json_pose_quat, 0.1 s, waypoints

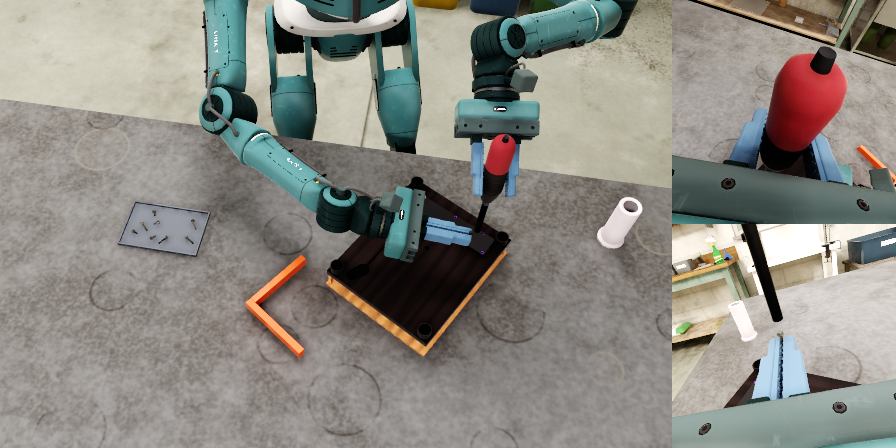R 626 122 893, 26 96 -12, 96 -27 -2, 2. L 646 136 1052, 86 -12 -50, -15 -99 -1, 34. Base. Camera 1181 -144 1830, -54 6 -84, 10 100 0
{"right": {"position": [0.626, 0.122, 0.893], "rotation": [0.407, -0.599, -0.447, -0.525], "gripper": 0.002}, "left": {"position": [0.646, 0.136, 1.052], "rotation": [0.033, 0.862, -0.067, 0.501], "gripper": 0.034}, "base": [0.000, 0.000, 0.000]}

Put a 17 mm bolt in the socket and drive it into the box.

{"right": {"position": [0.628, 0.128, 0.894], "rotation": [0.407, -0.595, -0.450, -0.527], "gripper": 0.000}, "left": {"position": [0.645, 0.136, 1.051], "rotation": [0.033, 0.863, -0.067, 0.500], "gripper": 0.010}}
